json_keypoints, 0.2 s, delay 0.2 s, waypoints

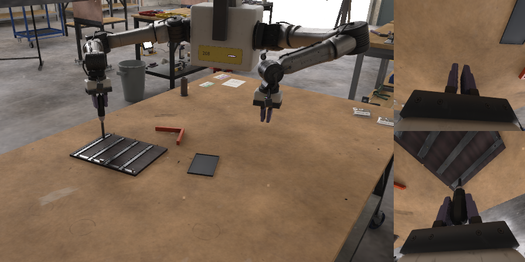R 511 -369 168, 6 6 -100, 77 -64 1, 27. L 433 290 188, 0 1 -100, 0 -100 -1, 10. Base. Camera 1660 472 705, -85 -31 -43, -35 94 2
{"right": {"points": [504.7, -376.2, 287.7, 493.4, -354.1, 168.0, 529.4, -384.3, 168.2]}, "left": {"points": [432.6, 289.1, 307.5, 432.5, 275.1, 187.4, 432.5, 304.7, 187.6]}, "base": [0.0, 0.0, 0.000]}

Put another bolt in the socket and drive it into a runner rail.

{"right": {"points": [502.1, -378.0, 291.7, 502.0, -363.9, 172.1, 517.3, -376.8, 172.3]}, "left": {"points": [455.0, 243.5, 287.5, 454.9, 229.4, 167.4, 455.0, 259.2, 167.6]}, "base": [-0.1, -0.2, 0.000]}
